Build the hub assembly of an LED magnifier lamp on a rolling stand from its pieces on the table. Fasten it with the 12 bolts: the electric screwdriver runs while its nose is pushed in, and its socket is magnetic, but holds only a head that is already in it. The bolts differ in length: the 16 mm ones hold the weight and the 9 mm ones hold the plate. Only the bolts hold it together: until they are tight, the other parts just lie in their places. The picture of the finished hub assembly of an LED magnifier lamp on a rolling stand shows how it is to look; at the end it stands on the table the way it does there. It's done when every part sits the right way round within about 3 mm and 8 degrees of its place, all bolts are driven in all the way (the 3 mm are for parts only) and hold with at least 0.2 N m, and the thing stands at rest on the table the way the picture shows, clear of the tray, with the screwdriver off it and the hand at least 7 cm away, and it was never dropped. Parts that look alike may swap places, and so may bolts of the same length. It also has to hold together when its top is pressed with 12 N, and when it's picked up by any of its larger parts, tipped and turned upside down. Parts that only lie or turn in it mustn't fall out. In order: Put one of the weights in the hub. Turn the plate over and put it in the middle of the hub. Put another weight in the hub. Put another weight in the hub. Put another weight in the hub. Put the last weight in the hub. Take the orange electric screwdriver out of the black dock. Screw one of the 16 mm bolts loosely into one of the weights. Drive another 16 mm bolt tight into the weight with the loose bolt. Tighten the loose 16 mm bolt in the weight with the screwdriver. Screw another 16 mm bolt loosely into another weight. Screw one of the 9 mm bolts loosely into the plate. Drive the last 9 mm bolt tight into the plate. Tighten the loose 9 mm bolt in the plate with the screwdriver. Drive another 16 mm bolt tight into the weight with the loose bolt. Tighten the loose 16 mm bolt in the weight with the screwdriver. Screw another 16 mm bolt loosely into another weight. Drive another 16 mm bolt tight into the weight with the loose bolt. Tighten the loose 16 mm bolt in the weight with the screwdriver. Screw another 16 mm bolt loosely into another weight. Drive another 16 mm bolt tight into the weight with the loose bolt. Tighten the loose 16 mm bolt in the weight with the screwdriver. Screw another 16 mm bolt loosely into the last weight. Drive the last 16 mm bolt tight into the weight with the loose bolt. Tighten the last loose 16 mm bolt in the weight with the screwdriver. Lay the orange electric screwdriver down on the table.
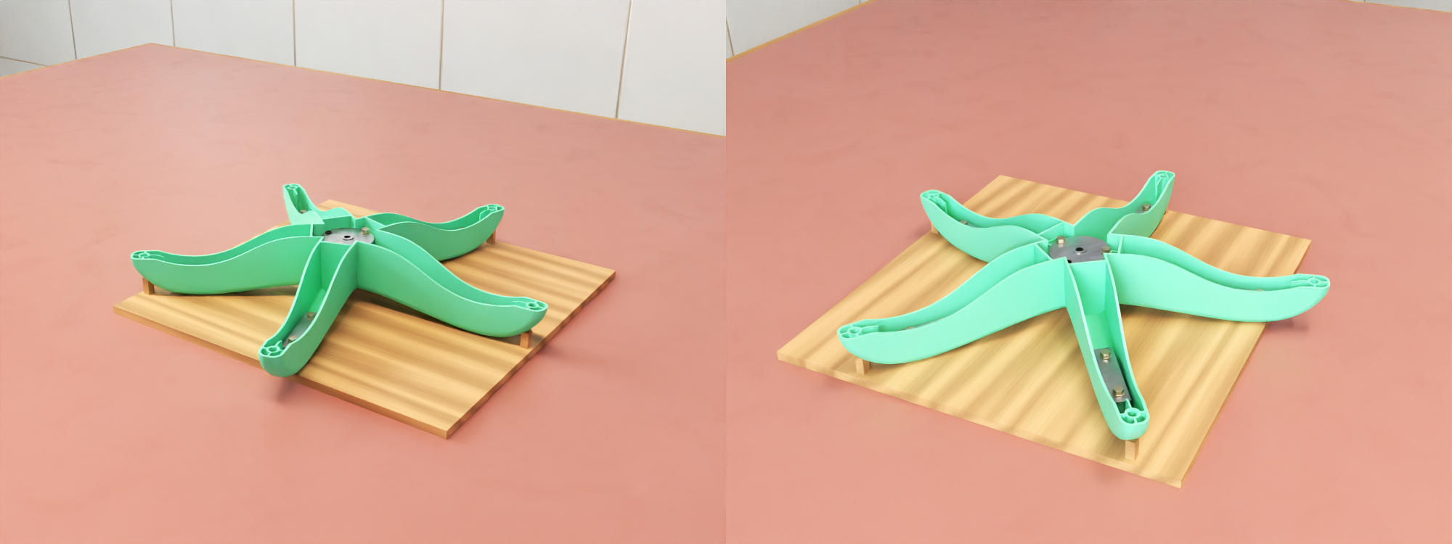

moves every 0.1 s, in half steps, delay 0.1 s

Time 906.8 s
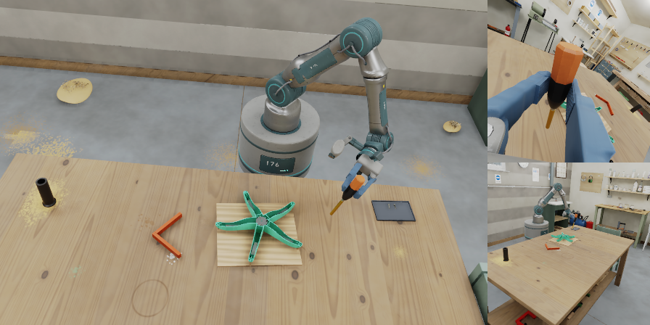C545 R602764495445516418417475551031e603669574

R593498549496476488500
R593502547497478488500
R595504547499480488500
R597508547501480486500
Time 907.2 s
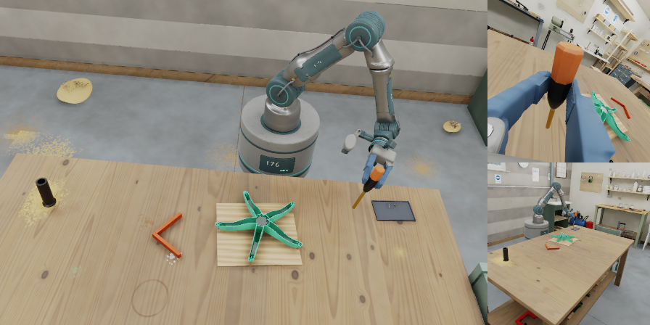C545 R621764505460518410409482537031e608668584

R595508546501480486500
R593512543499480486500
R591514543499482486500
R584516540501484488500
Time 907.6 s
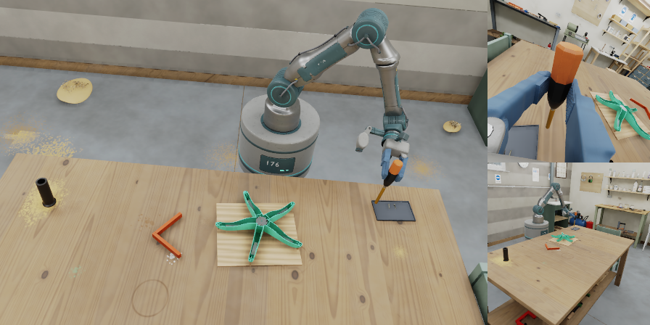C545 R641767514475521406403491524031e614670591

R576514534501488488500
R561516525501490490500
R547520520501492492500
R532524516501494494500
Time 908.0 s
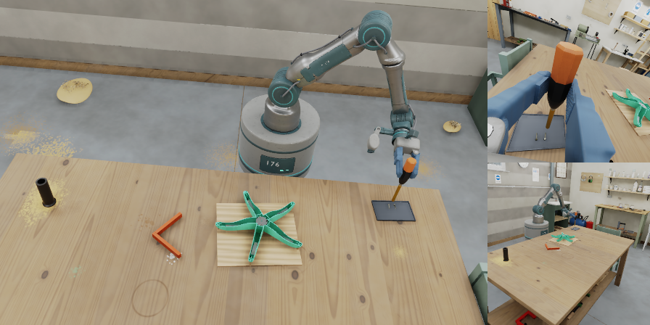C545 R656771520484523404401498516031e620673596

R520528511
R509518507
R502506502
hold
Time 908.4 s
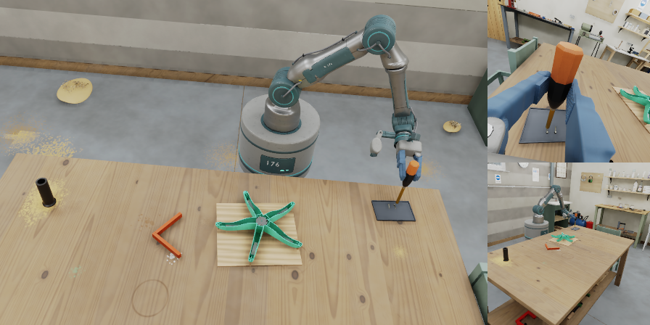C545 R660776522486524404401500515031e624677597

hold
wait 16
R499500504
R495510511
R496520515
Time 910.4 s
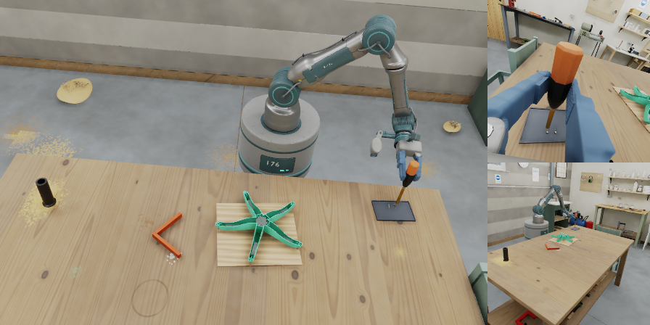C545 R660776522486524404401500514031e625677596

R496518511
R497510505
R496502503
R498500500
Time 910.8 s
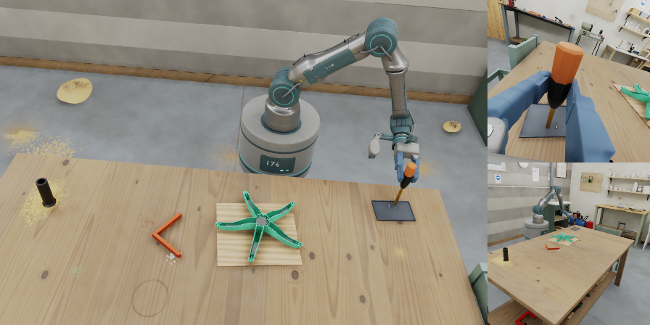C545 R659780523486524404401500514031e627680597

R499498490
R499498482
R499498478
R499498480500498500500
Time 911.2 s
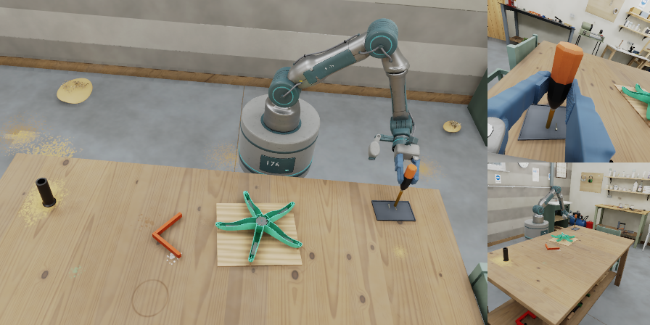C545 R659781521486524404401500515031e627680595

R499498480
R499498480
R501498478
R501498478
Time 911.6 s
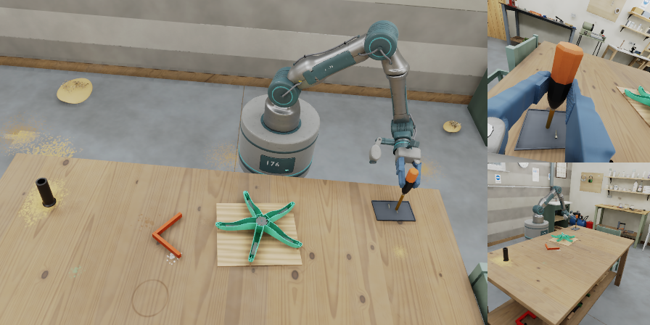C545 R660781517487524404401500514031e627681593

R501496478
R498496482
hold
R498496500
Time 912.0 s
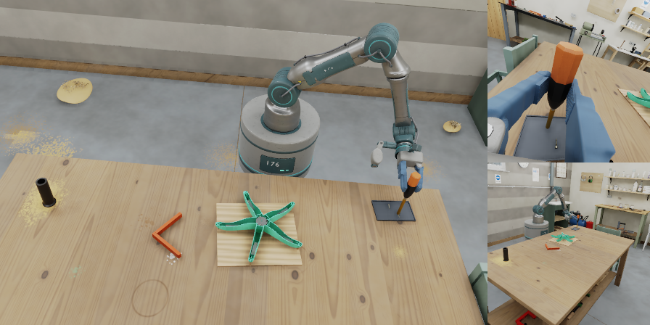C545 R660781512487524404401500514031e626681590

R498492502
R498488502
R498482502
R498480500
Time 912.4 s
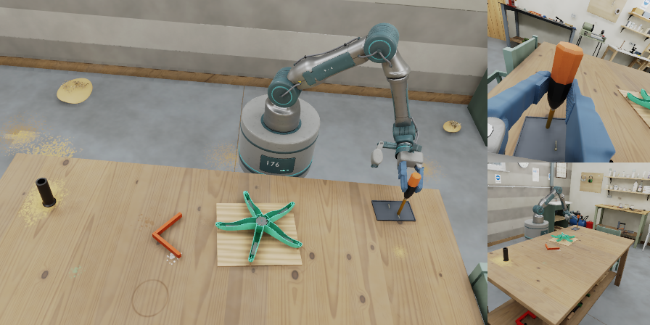C545 R660780512487524404401500514031e626681590

R497478492
R496478488
R497484492
hold
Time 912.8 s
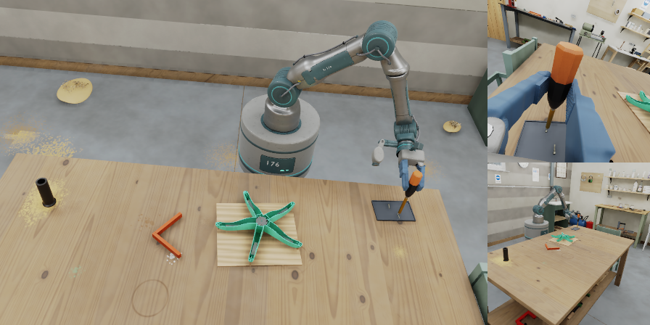C545 R660777510487524404401500514031e624679589

R498496502
hold
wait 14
R494492501499502496500
R486486500503508492500
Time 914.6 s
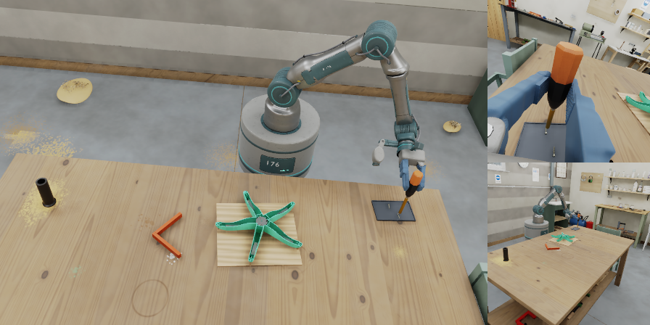C545 R660776510487524404401500514031e623678589

R478484499508516485500
R471490499510520478500
R467500500510524475500
R465506502510526475500
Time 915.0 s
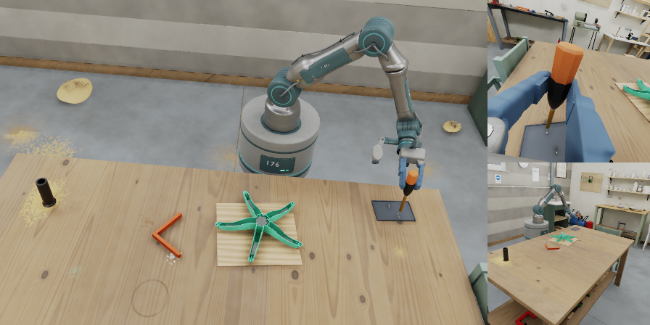C545 R655775509479531407404511525031e620675589

R464508503512526474500
R465510506510526473500
R465512509511526473500
R467514510510526474500
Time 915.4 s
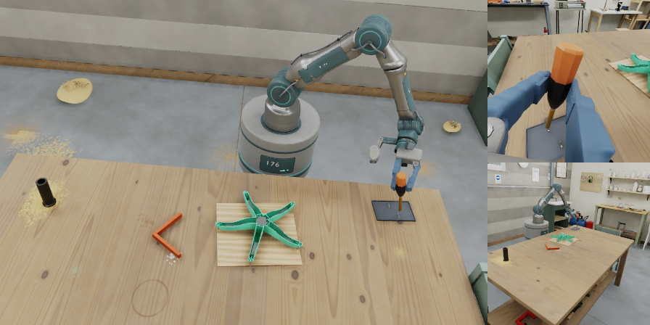C545 R648777510469543415414525544031e617673588

R470514511513526475500
R470516513510528476500
R473516516510528477500
R473518519509528474500
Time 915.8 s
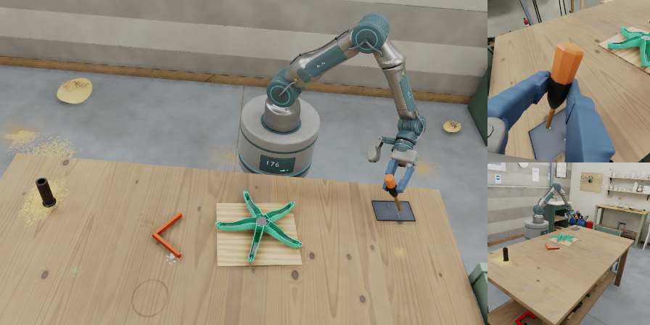C545 R642781512462555426430535562031e613671587

R475516522510528475500
R476516525510528476500
R479516527510528476500
R480516528508530477500
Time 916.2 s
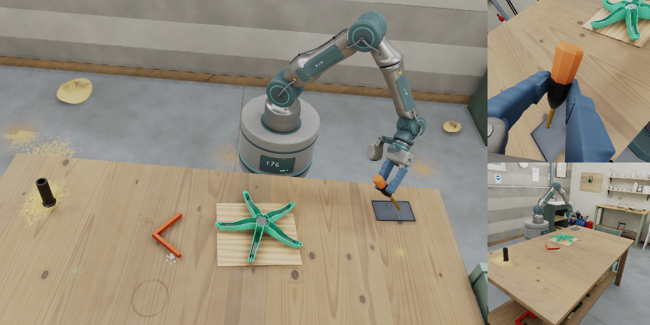C545 R637786516459567438450541577031e610669585

R484518530509530478500
R486518529510530478500
R488518530508530477500
R491516533507530477500
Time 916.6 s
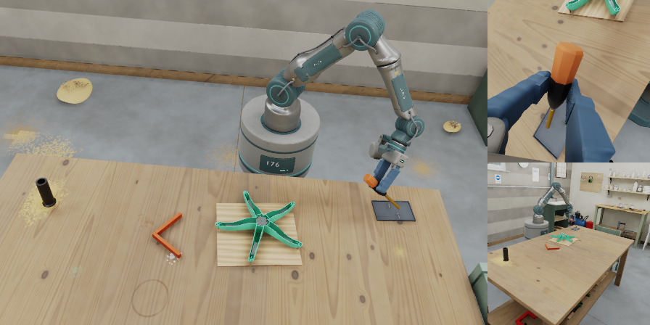C545 R634790522459577452475541588031e608668585

R494516534508530477500
R498514534508530479500
R500514534507530480500
R504514536508532480500
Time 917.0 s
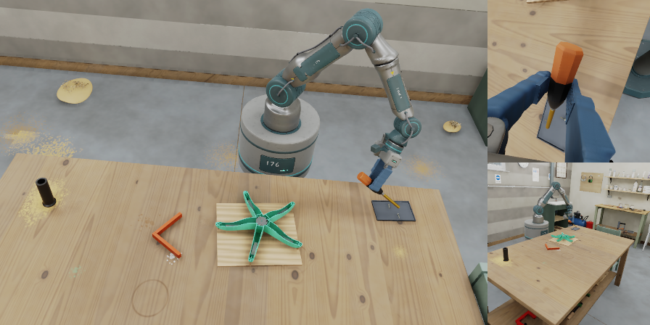C545 R633794528462586465501538592031e605666584

R504514538507532480500
R506512536508532479500
R508510535507532481500
R512508536508532480500
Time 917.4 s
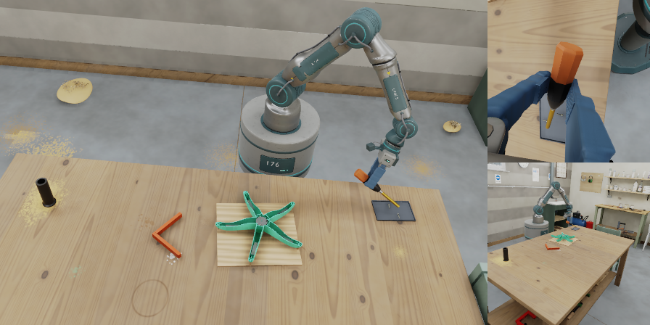C545 R635798535469592478528531591031e604666584

R515508537507532481500
R517508536506532481500
R522508534507532482500
R524506533507534483500
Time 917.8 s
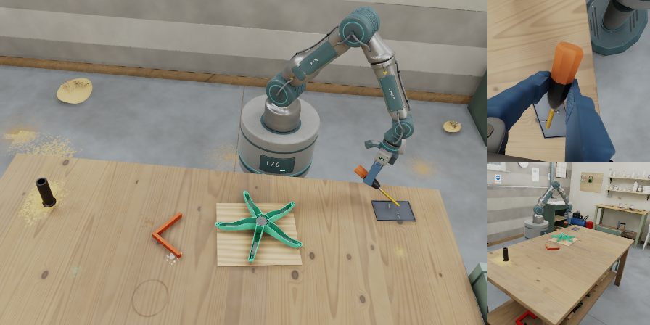C545 R638801543477597488552522583031e602665584

R526504531506534483500
R526502530505534482500
R527500530506532482500
R526500528506534483500
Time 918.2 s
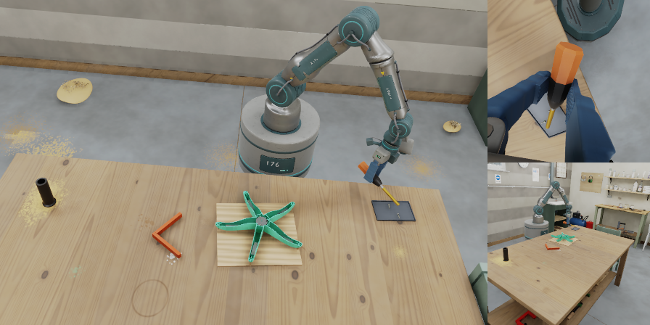C545 R643802548486599496570513570031e602664584

R529500525507534484500
R532500524505534484500
R534498521506534485500
R534496521506534485500
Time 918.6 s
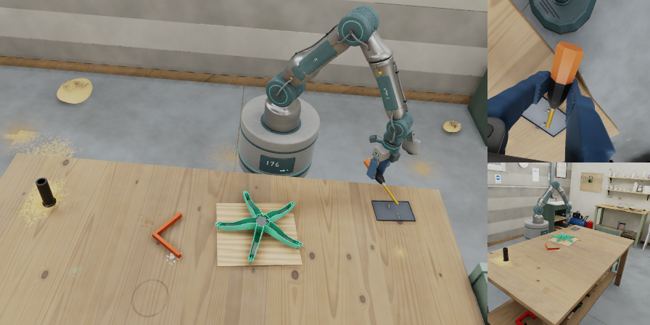C545 R649803553497600503586501551031e601664584

R537494516505534485500
R537494515506534485500
R538492513505534485500
R537490509506534485500
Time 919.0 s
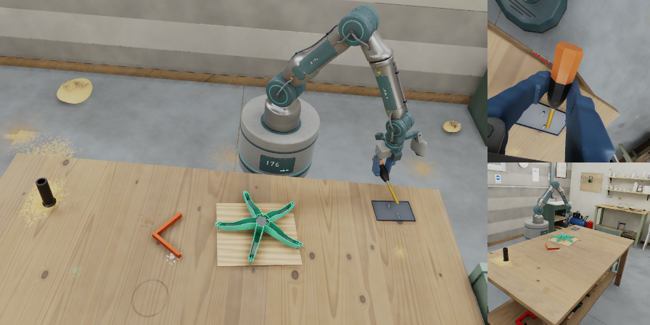C545 R658803557510599507596488525031e602664585

R533490506504532487500
R528492505505528489500
R522500505504522490500
R514510502502516492500
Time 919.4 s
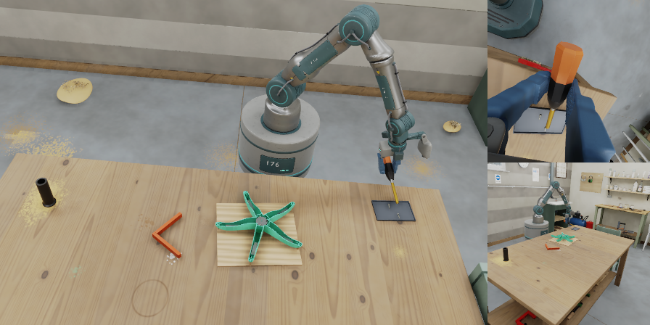C545 R665802558521598507598479503031e602664585

R506512500500510496500
R502506500
hold
R498496502500500500500
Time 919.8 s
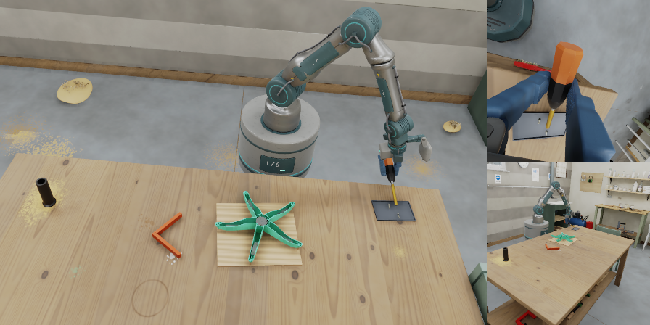C545 R667805558523597506597477496031e604665584

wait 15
R500496496
R500498482
R501500472
R499504472
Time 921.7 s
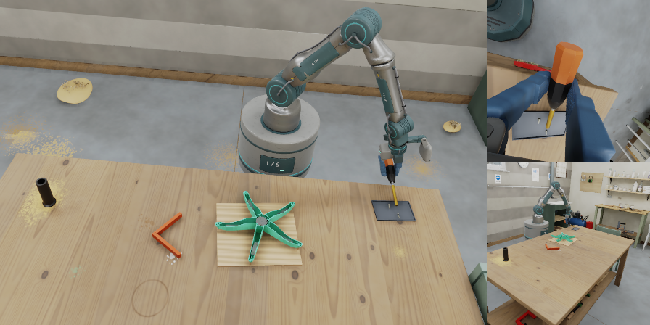C545 R667805556523597506597477496031e604666583

R500506480
R501506486
R499504490
R497502494
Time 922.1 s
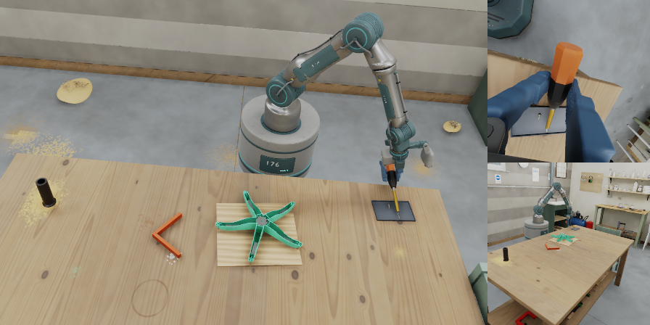C545 R668807551523597506597477496031e605668580

R500500496
R500498498
R500498498
R498498496
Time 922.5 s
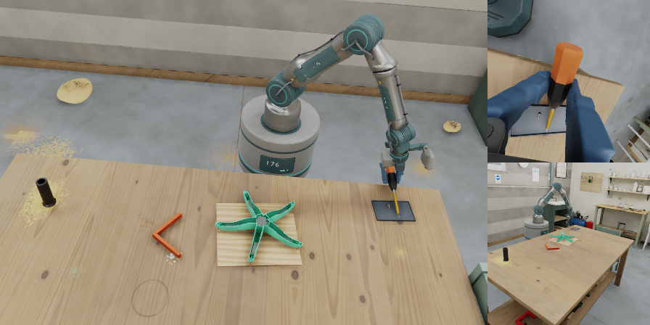C545 R668808550523597506597477496031e606669579

R497498494
R497496492
R497496492
R497496494
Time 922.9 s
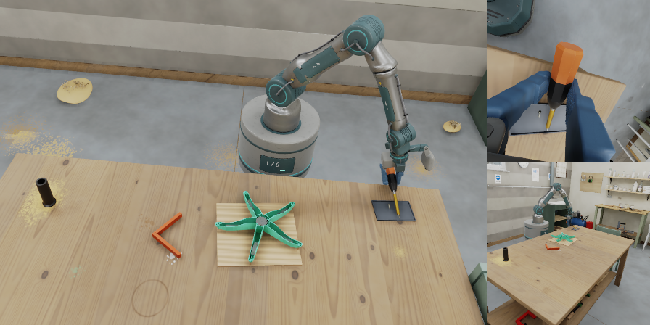C545 R668808549523597505597477497031e606669578

R498496496
R500496496
hold
hold
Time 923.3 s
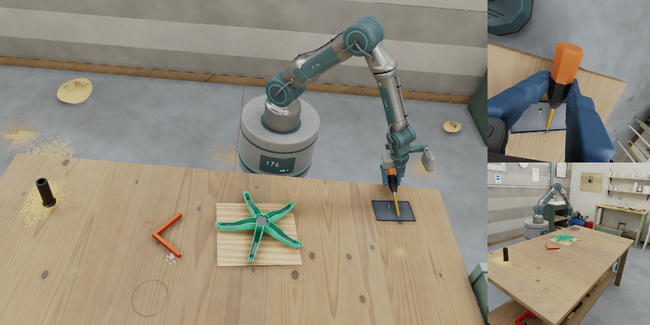C545 R668808547523597506597477496031e606669578

hold
R498496502
R497492506
R497488508
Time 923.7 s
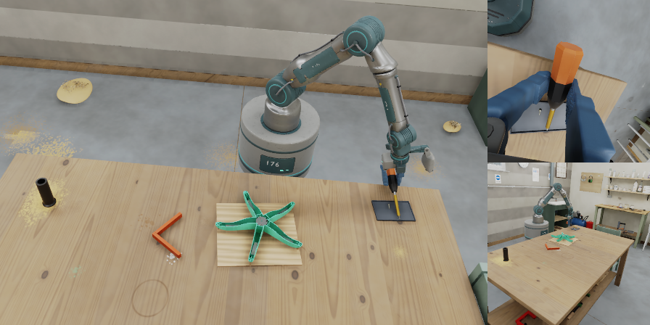C545 R668808547523597506597477496031e606669578

R497482508
R499476506
R499476506
R498484504
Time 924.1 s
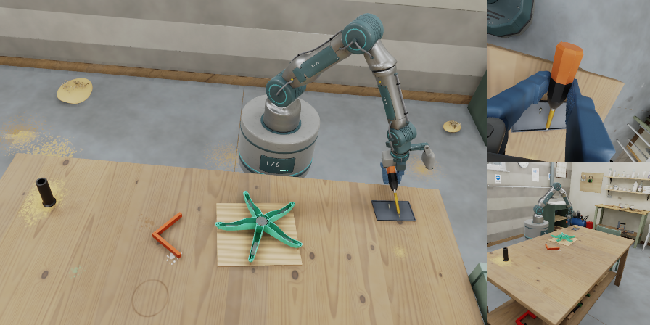C545 R668805548524597506597477496031e604668579

hold
hold
hold
hold
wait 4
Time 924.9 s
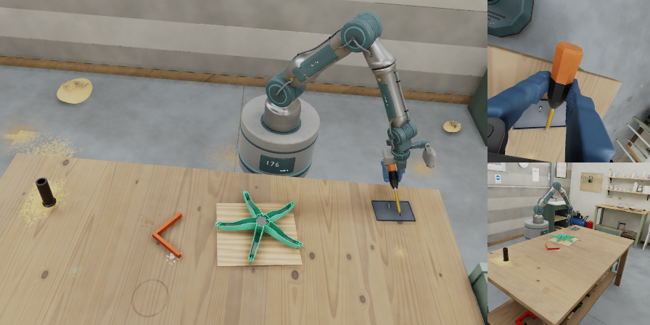C545 R668804549523597506597477496031e604667580

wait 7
R496494500
R484482502498496502500
R466470500499490506500
R440466500499482510500
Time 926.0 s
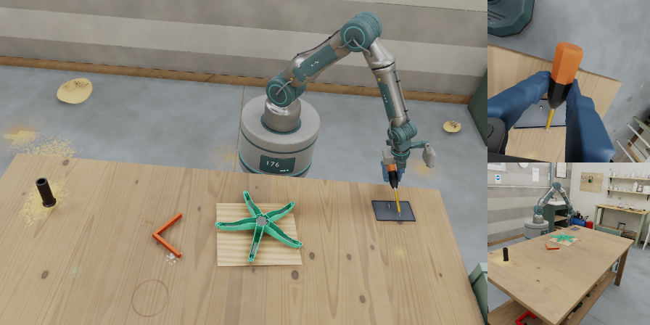C545 R667803548523597506597477497031e603666580

R418474497499474514500
R402478496496470518500
R394478494497468520500
R392478491498466522500
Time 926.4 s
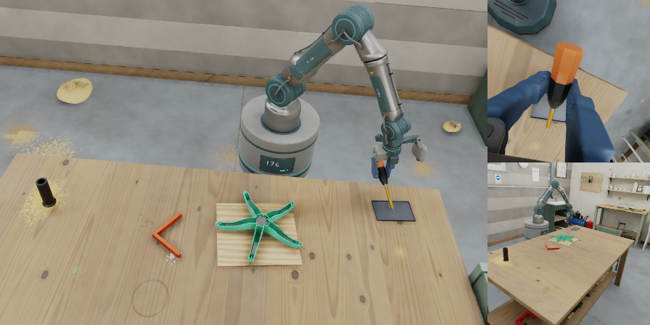C545 R652798548513599508598486514031e595662582

R392478488498466524500
R394478487498466524500
R394476485498468525500
R395474484499468525500
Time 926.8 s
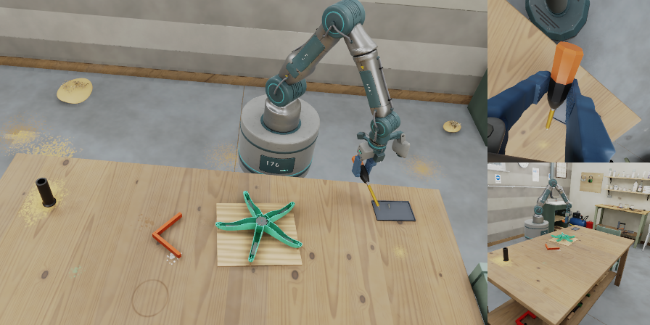C545 R630794545497600508593500537031e587658584

R398474482500468527500
R400472483501468526500
R401470480501470527500
R404468478502470527500
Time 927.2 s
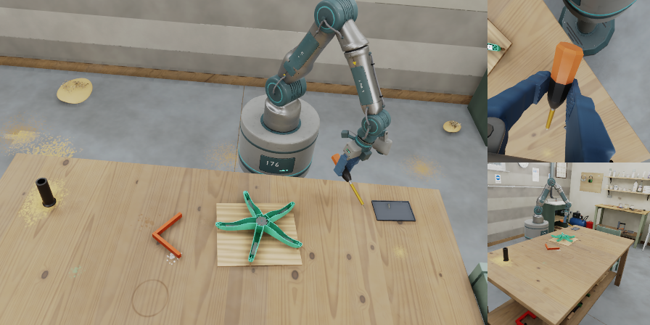C545 R612790542481598506583513555031e581655586

R408470475502470528500
R414470474504470528500
R419468475503472530500
R420466477505472530500
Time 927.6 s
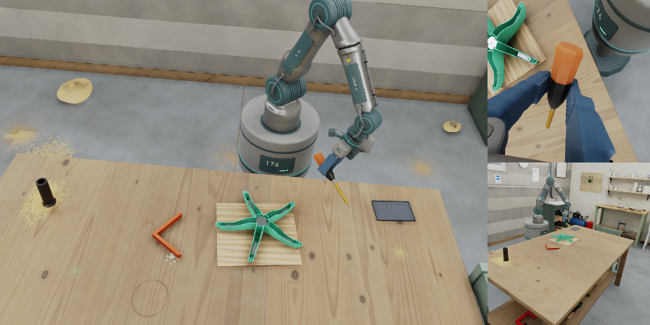C545 R592784537463593502566525571031e577654586

R422466477506472531500
R427466475506472530500
R433466471507474531500
R438466471509476532500
